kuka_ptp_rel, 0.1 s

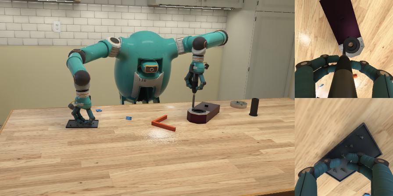R joints 88 68 -65 56 92 -89 145, 579 -443 11, -14 3 -99, -73 -68 9, 11, tips 0 -15 130, 12 13 131, -12 13 131. L joints 124 54 -89 82 -73 85 72, 577 123 164, -1 -3 -100, 95 32 -2, 21, tips 0 20 129, 12 -17 131, -12 -17 131. Torso joints 388. Base. Camera 1914 -505 527, -92 26 -28, 26 97 4

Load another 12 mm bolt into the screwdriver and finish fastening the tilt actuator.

R: GRIP(10.7)
L: PTP_REL {A1 -0.15, A2 0.06, A3 -0.04, A4 0.19, A5 -0.10, A6 -0.17, A7 0.08}
L: GRIP(6.0)
